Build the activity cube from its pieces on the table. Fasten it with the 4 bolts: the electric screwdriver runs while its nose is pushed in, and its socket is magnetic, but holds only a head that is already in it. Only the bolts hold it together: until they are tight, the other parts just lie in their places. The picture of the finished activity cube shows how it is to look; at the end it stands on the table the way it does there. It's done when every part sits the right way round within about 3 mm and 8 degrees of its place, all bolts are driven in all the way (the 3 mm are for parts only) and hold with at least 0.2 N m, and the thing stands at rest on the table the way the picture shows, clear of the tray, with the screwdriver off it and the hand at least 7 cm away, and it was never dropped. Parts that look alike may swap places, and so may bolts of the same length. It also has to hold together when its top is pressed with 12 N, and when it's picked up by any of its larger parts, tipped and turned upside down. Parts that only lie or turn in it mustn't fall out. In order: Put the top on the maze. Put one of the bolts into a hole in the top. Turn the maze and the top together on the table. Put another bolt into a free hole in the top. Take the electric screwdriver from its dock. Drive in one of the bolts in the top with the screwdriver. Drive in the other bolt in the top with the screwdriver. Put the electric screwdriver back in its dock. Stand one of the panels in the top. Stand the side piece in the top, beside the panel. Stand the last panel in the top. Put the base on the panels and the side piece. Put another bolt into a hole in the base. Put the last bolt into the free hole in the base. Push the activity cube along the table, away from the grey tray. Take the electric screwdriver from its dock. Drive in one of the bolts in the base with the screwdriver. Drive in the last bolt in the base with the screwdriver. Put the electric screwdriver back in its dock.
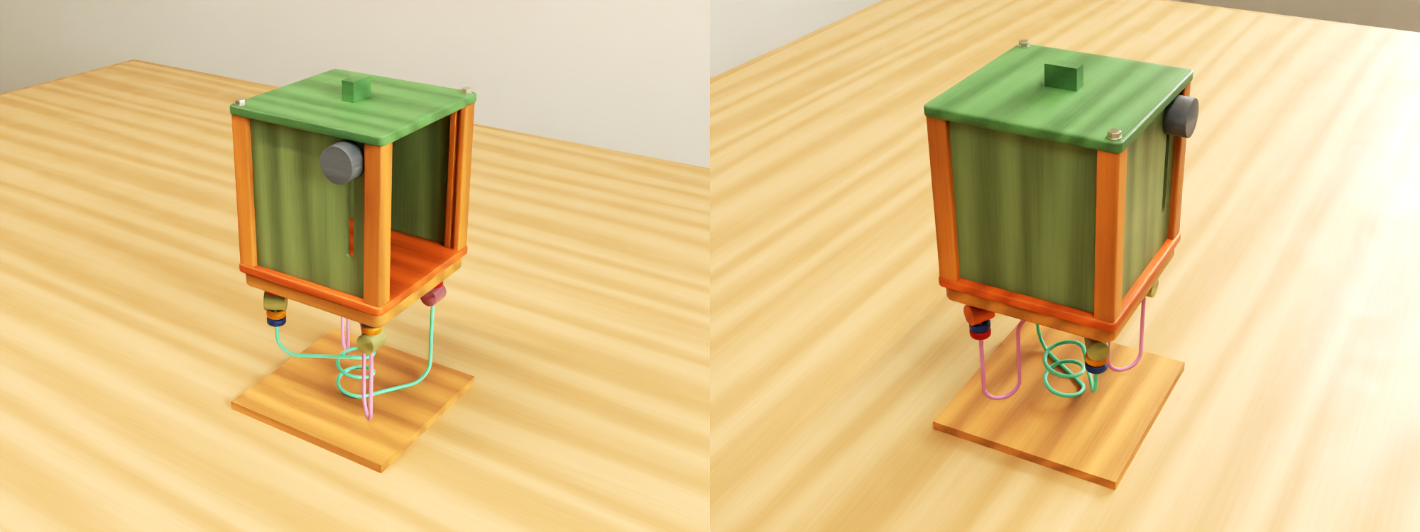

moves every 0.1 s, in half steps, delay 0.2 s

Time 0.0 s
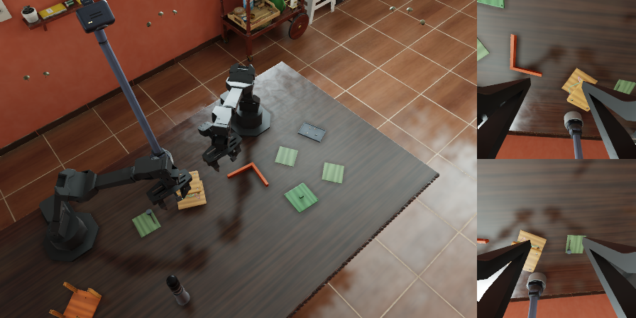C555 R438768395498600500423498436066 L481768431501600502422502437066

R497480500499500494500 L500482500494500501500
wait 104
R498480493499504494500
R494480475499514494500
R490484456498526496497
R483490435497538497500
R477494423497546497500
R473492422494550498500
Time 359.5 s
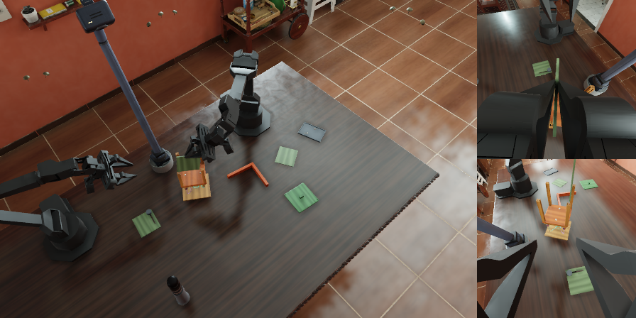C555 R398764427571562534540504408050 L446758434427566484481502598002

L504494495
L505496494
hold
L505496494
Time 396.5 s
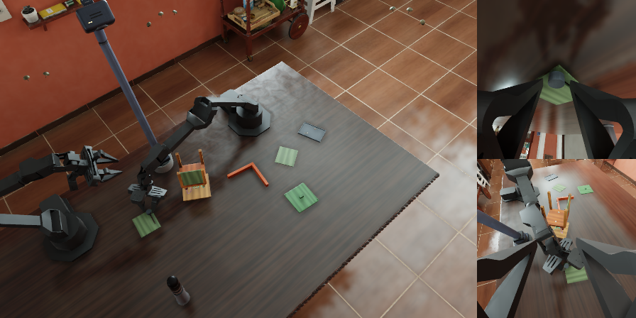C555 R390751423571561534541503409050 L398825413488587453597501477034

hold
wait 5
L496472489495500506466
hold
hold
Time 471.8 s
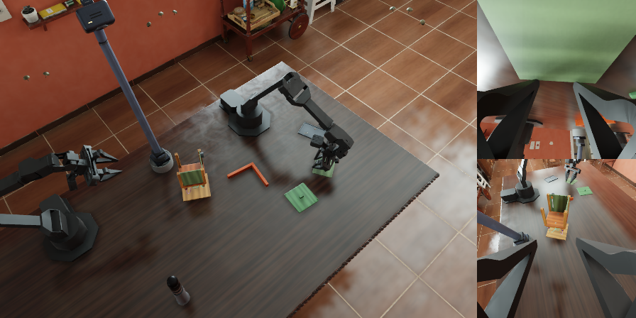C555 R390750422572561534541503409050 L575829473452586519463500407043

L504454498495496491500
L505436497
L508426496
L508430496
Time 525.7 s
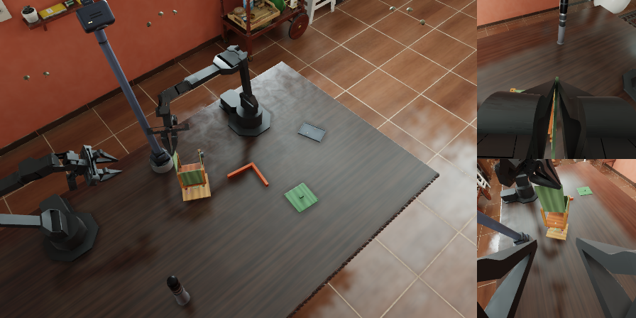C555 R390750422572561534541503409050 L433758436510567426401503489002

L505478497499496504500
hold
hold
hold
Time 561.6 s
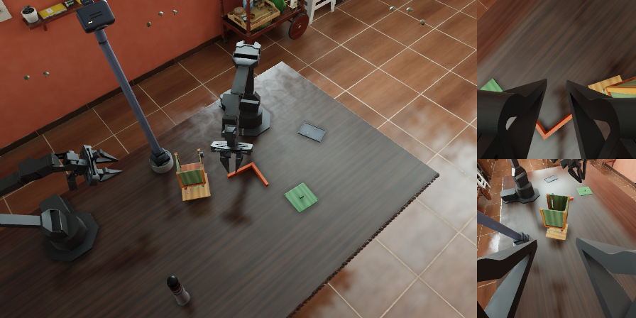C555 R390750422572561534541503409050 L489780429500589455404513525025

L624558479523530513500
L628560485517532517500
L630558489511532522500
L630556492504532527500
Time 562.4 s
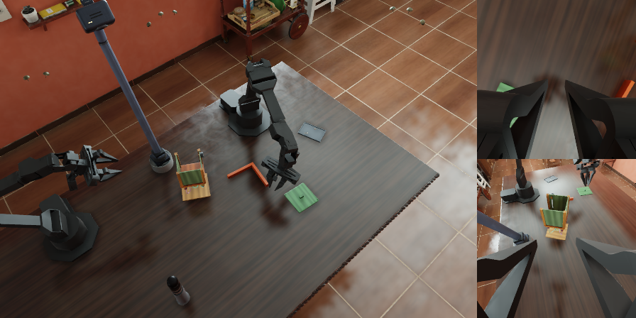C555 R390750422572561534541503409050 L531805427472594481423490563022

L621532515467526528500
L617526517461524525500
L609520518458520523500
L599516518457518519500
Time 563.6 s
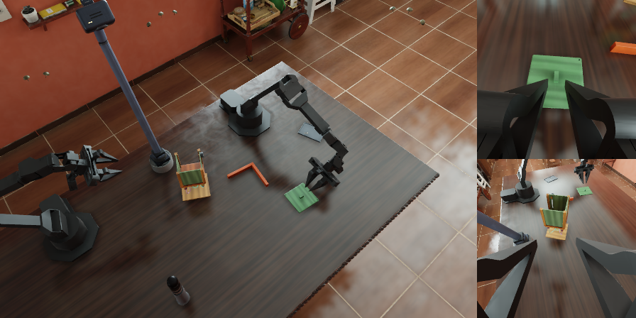C555 R390750422572561534541503409050 L562819433440571463448501586022

hold
hold
hold
L508482493
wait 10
L499490492
L484500487497502497500
L473512483498504499500
L460524476
L460528473497504500500
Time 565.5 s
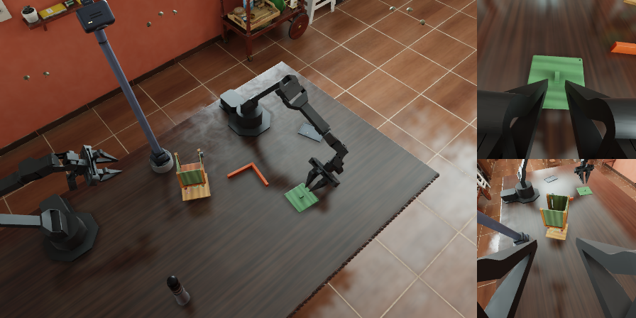C555 R390750422572561534541503409050 L562820433441571463448502585022

L468524476
L478516482
L489508488
L495502491
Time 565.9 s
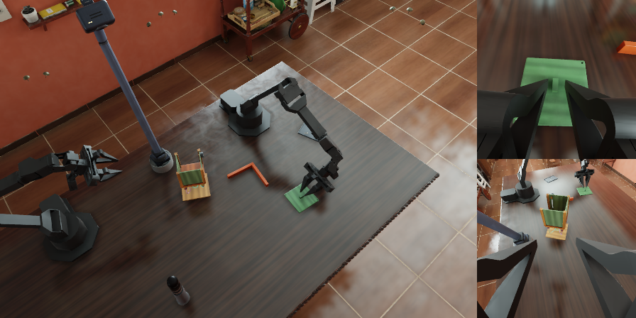C555 R390750422572561534541503409050 L557825430440571464450501586022

L496498492496500499500
hold
hold
hold
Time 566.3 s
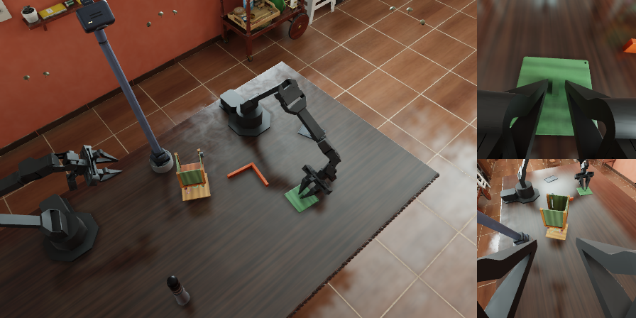C555 R390750422572561534541503409050 L556827430440571463449501586022

hold
hold
hold
L497490495496500499478
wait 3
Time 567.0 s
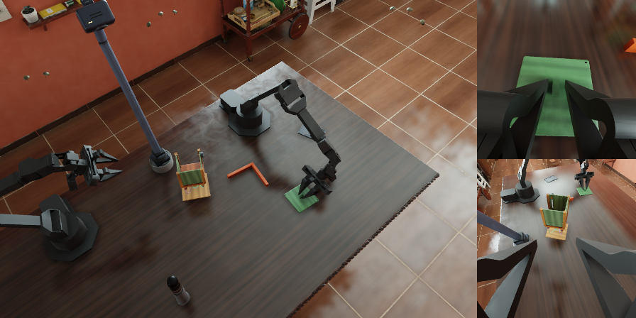C555 R390750422572561534541503409050 L556827430440571463449501586014

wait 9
L500474490497500497500
L506448487495500493500
L508424483493500492500
L508400483492500491500
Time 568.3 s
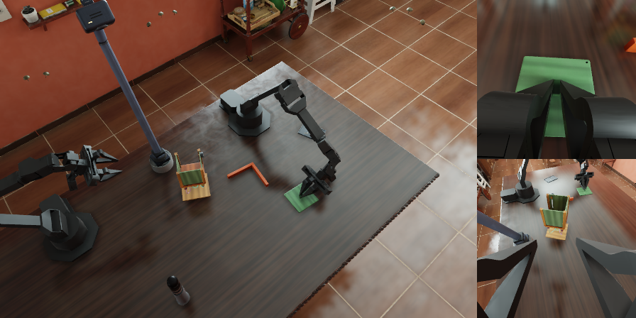C555 R390750422572561534541503409050 L556828430440571463449501586007

L508390483
L506400487
L504418488
L503436490
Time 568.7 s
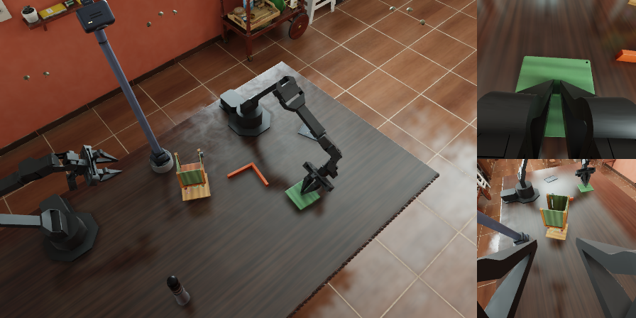C555 R390750422572561534541503409050 L556818429441572463448502586007

hold
hold
hold
hold
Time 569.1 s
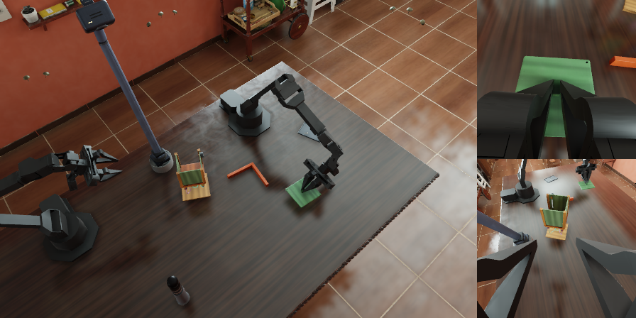C555 R390750422572561534541503409050 L556815429441572463449502586007

hold
hold
hold
hold
hold
hold
hold
hold
hold
hold
hold
hold
hold
hold
hold
hold
hold
hold
hold
hold
hold
hold
hold
hold
L503460490492500494500
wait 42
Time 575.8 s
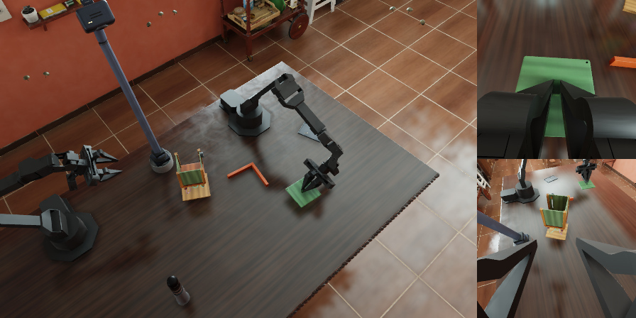C555 R390750422572561534541503409050 L556815429441572463449502586007

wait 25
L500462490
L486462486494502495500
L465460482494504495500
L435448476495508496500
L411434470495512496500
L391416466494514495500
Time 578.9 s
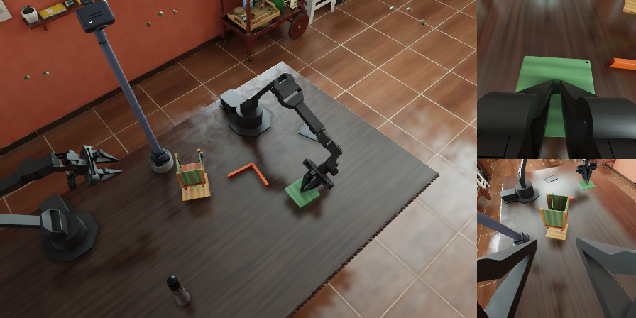C555 R390750422572561534541503409050 L553814428441572464450502586007

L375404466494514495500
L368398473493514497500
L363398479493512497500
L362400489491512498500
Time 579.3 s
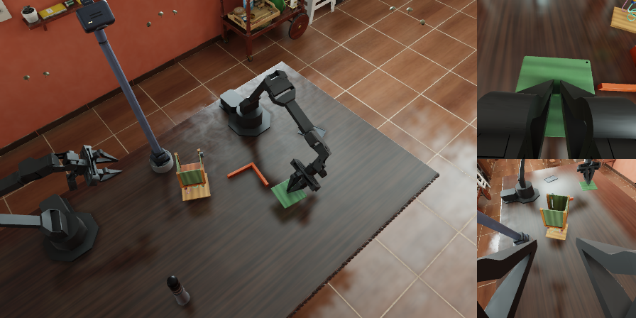C555 R390750422572561534541503409050 L535805424439573469456501590007

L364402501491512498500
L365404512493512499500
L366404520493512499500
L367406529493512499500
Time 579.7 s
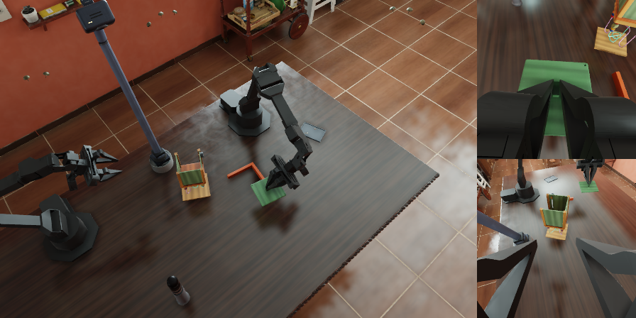C555 R390750422572561534541503409050 L514795423437573473463502593007

L367408534492512501500
L368410543493512502500
L369414551493514502500
L368416558492514504500
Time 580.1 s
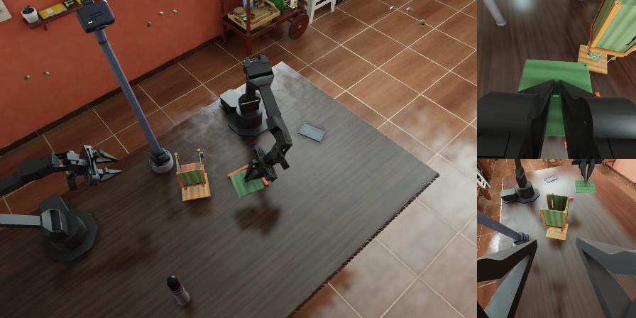C555 R390750422572561534541503409050 L494784428435573477469502595007

L368418565492516504500
L363422565492516504500
L360428562493516502500
L357440550493516502500
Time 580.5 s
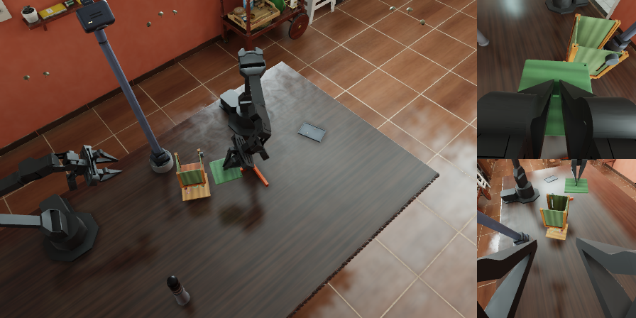C555 R390750422572561534541503409050 L474775437433572482477502597007

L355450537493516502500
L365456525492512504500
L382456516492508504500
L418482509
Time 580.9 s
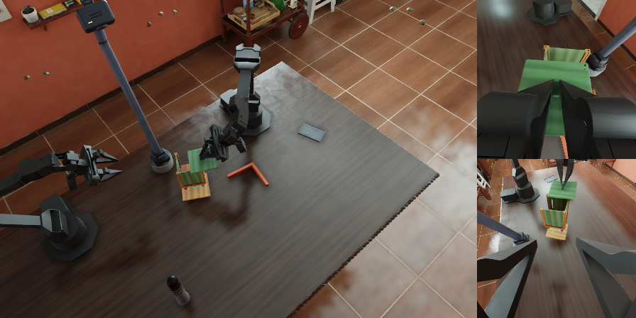C555 R390750422572561534541503409050 L455770443431572488484501599007

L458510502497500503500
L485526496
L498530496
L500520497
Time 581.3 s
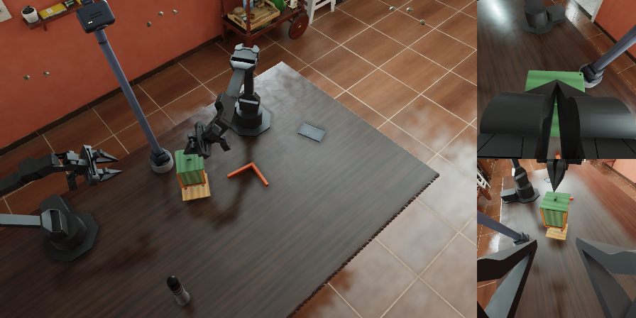C555 R390750422572561534541503409050 L442770445430571489486503599000

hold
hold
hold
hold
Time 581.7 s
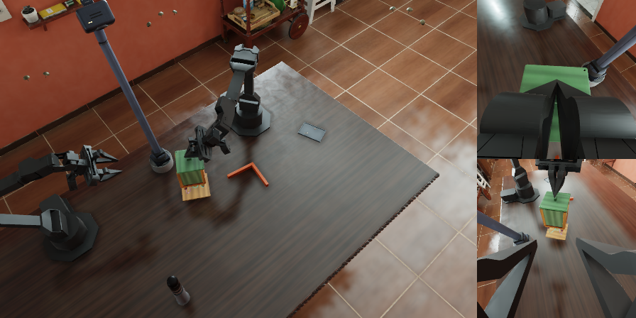C555 R390750422572561534541503409050 L442774445430571489486502599000

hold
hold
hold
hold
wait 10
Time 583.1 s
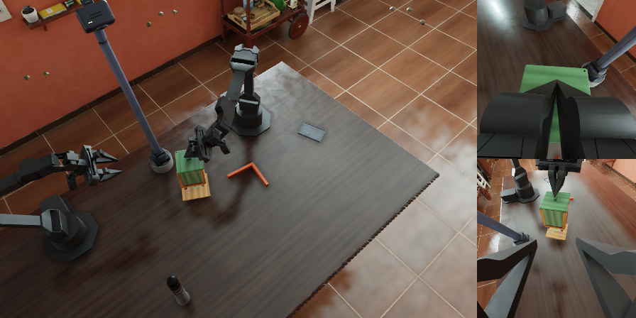C555 R390750422572561534541503409050 L442774445430570489486502599000

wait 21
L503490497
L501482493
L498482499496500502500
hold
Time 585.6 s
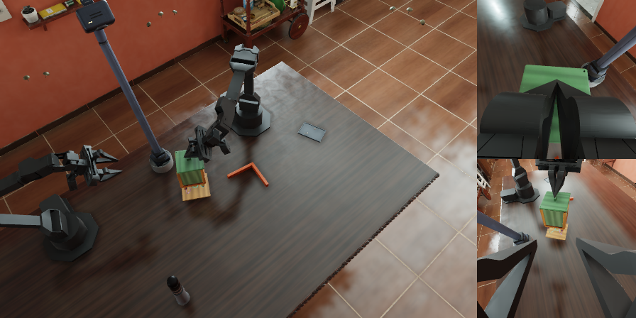C555 R390750422572561534541503409050 L442774445430570489486502599000

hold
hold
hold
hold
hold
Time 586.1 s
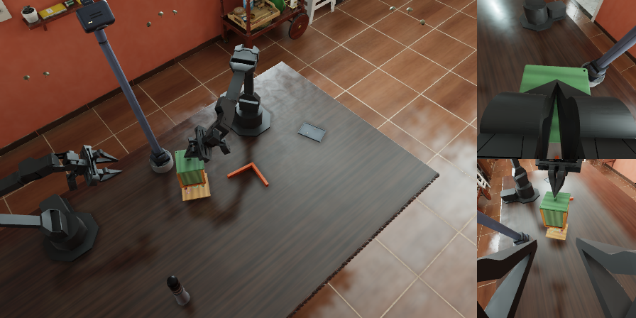C555 R390750422572561534541503409050 L442774445430571489486502599000

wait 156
L498482499495500503522
hold
hold
hold
hold
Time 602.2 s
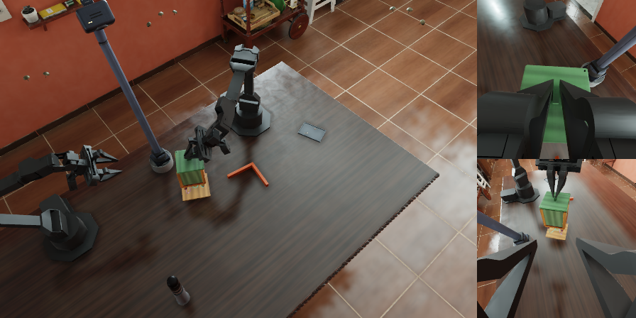C555 R390750422572561534541503409050 L442774445430570489486502599017

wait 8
L503478500
L507472501490498502500
L513470500487498503500
L517474501
L517480501489498501500
L514486501
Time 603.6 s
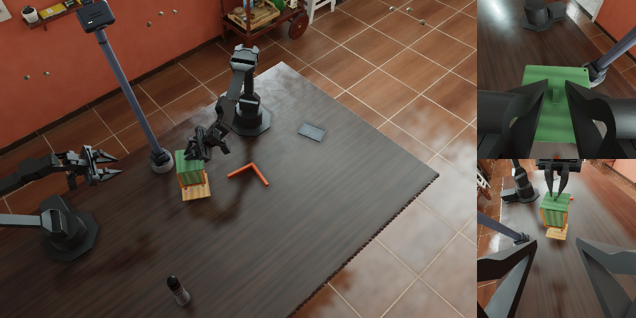C555 R390750422572561534541503409050 L442773445430570488486504599022

L510484503
hold
hold
hold
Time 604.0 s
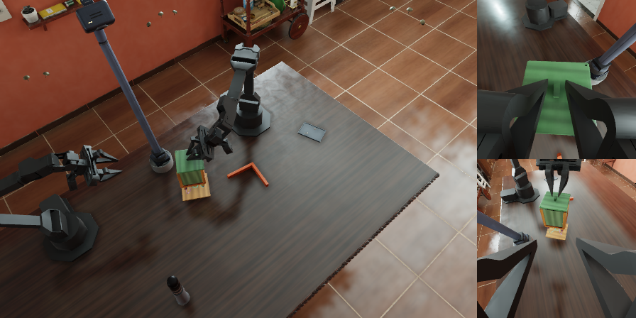C555 R390750422572561534541503409050 L444774445430571486486505599022

L503476500
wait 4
L500478500
L497482503
L496486502
L494492501
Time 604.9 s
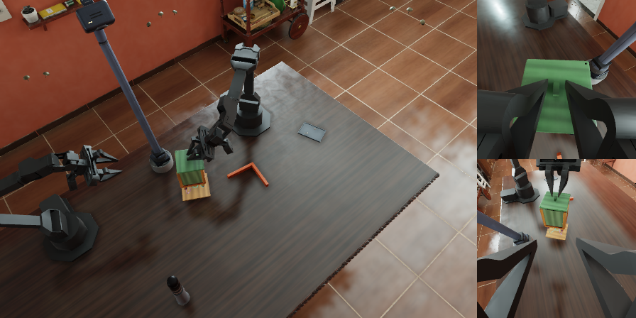C555 R390750422572561534541503409050 L444775445431571486486505599022

L494490501
hold
hold
hold
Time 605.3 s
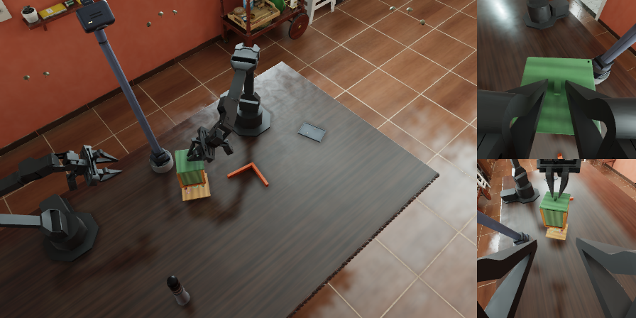C555 R390750422572561534541503409050 L444776445431570485485506599022

hold
hold
hold
hold
L495484503496502502478
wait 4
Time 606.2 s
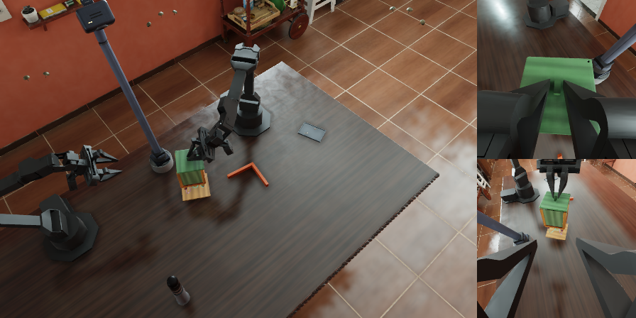C555 R390750422572561534541503409050 L444776445430570485485506599012

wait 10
L494480501
L493464499493502502500
L491454498
L488458496497500503500
L487466494502500501500
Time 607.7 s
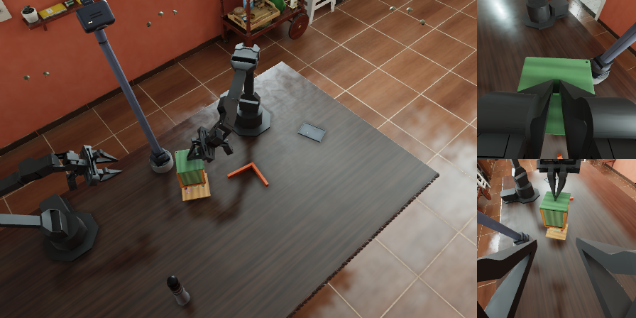C555 R390750422572561534541503409050 L444776445431571486485506599007

hold
L491482495
hold
L494482495497500503500
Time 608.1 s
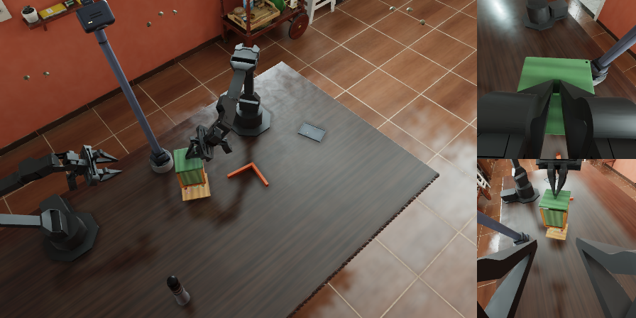C555 R390750422572561534541503409050 L443773445431571487485504599007

hold
hold
hold
hold
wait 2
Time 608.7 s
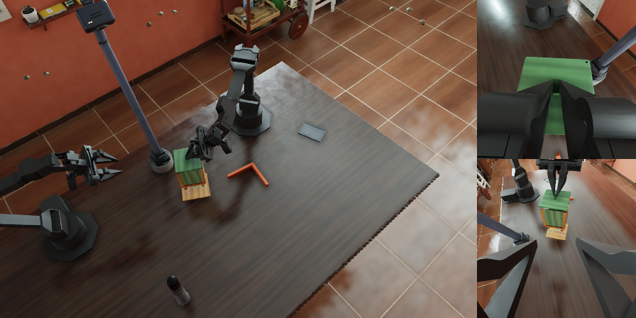C555 R390750422572561534541503409050 L443774445431571488486503599007

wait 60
L496482502
L496486505
L498488506
L497490507
hold
hold
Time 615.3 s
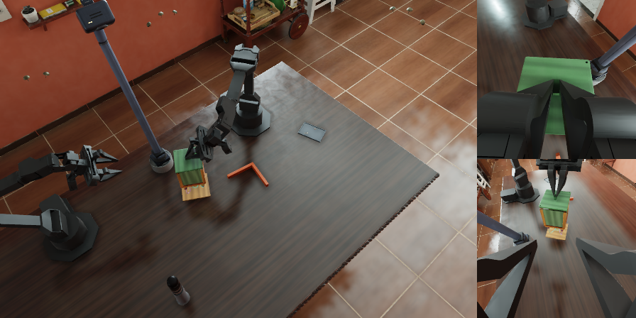C555 R390750422572561534541503409050 L443774445431571488485503599007

hold
hold
hold
hold
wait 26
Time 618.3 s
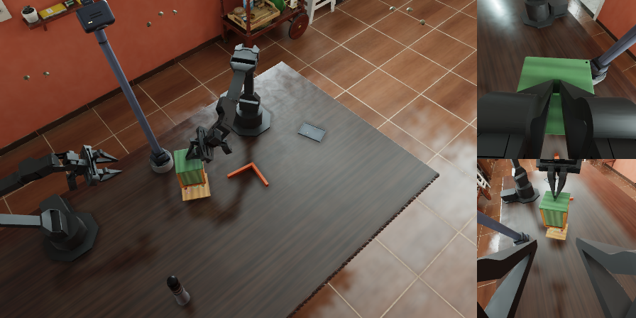C555 R390750422572561534541503409050 L443775445431571488485502599007

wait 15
L496480502
L494484501
L494486501
L493490499
L493492499
L494496501
L493500502
L493500502
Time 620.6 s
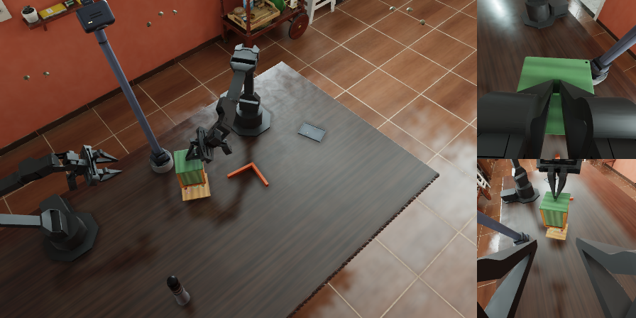C555 R390750422572561534541503409050 L443776445431571487485503599007

L494500501
hold
hold
hold
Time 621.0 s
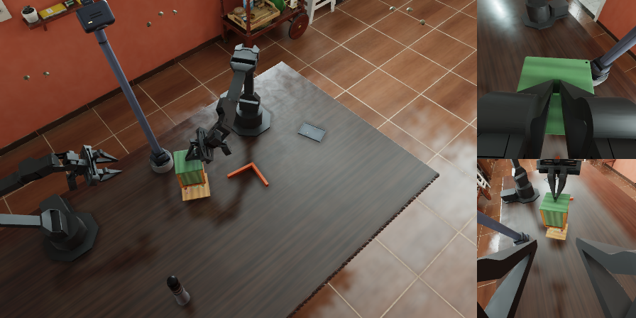C555 R390750422572561534541503409050 L443776445430570487485503599007

hold
hold
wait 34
L497498500498502499514
L497498500498502499513
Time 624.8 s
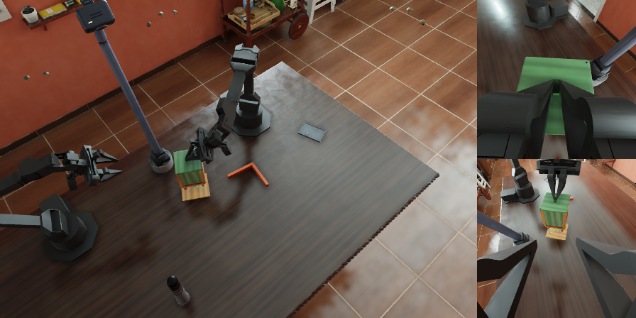C555 R390750422572561534541503409050 L443777445430570487485504599007

hold
L496492502
hold
hold
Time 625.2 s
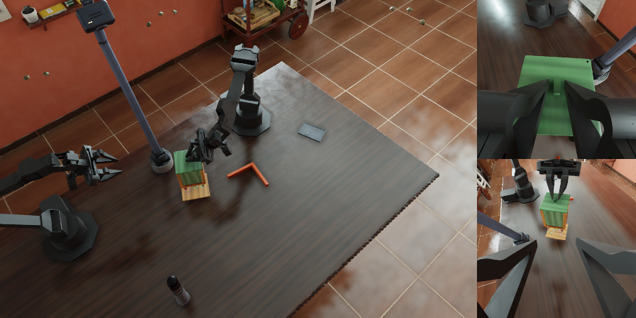C555 R390750422572561534541503409050 L443777445430571487485503599020

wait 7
L499488502496500502500
L510470498494498501500
L525448494492496501500
L540430499
L550414499
L540416504
L528428507492500504500
L513444506
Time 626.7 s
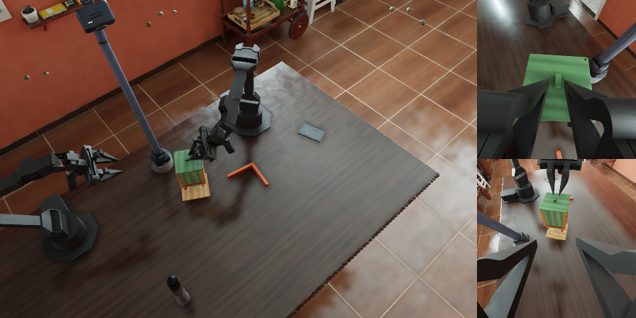C555 R390750422572561534541503409050 L448772445431571486484504599020

hold
L504464501
hold
hold
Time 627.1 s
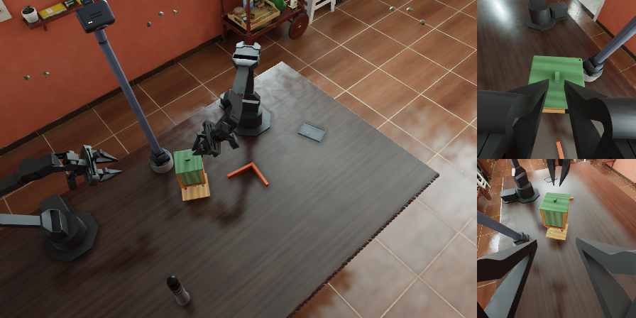C555 R390750422572561534541503409050 L451768446431571487485504599020

hold
hold
hold
hold
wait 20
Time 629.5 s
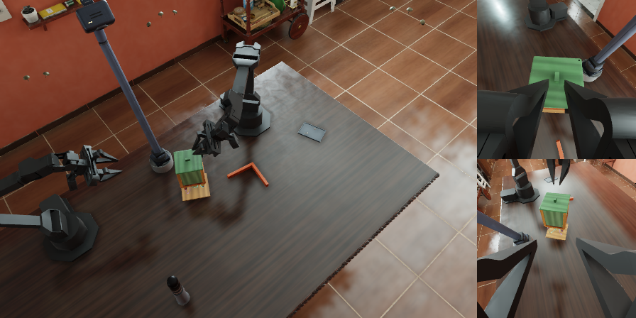C555 R390750422572561534541503409050 L451768446431571487485504599020

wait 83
L515488494499494502500
L534510486506488499500
L559524478513478497500
L581534473518470494500
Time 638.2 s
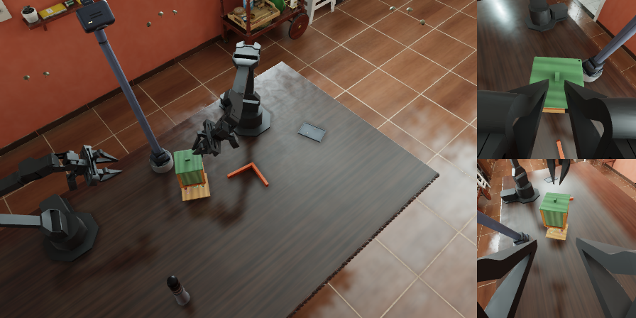C555 R390750422572561534541503409050 L451767446431571486485504599020

L595536471523464493500
L603534470525460492500
L607534476526458493500
L608536481526458493500
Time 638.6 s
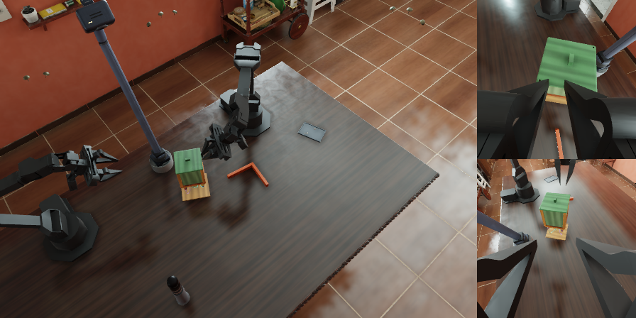C555 R390750422572561534541503409050 L463773442436575483469495595020

L608536490528458494500
L607534494528458494500
L607534498528458494500
L607532501527460496500
